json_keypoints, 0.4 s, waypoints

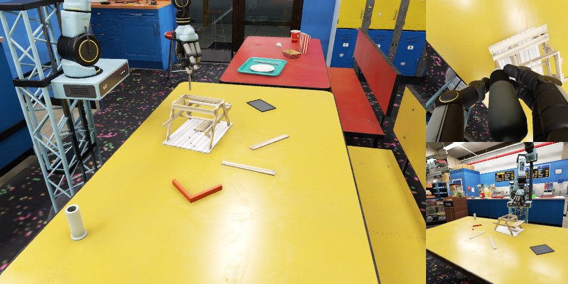R 491 151 293, 4 -4 -100, 76 -64 5, 23, tips 0 -20 175, 30 19 177, 0 26 178, -30 107 171. Base. Camera 826 -1326 729, -12 86 -49, 99 14 -1
{"arm": {"points": [486.9, 155.5, 412.7, 474.7, 164.9, 291.8, 507.9, 137.0, 294.1], "thumb": [0.0, -20.4, 175.2], "index": [30.3, 19.2, 176.9], "middle": [0.0, 26.3, 177.7], "ring": [-30.3, 107.5, 170.7]}, "base": [0.0, 0.0, 0.000]}

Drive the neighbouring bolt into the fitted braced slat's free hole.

{"arm": {"points": [493.5, 186.6, 377.5, 487.1, 189.8, 256.9, 512.8, 177.6, 258.6], "thumb": [0.0, 4.5, 163.3], "index": [30.3, 1.1, 169.9], "middle": [0.0, 5.6, 170.6], "ring": [-30.3, 107.7, 170.6]}}
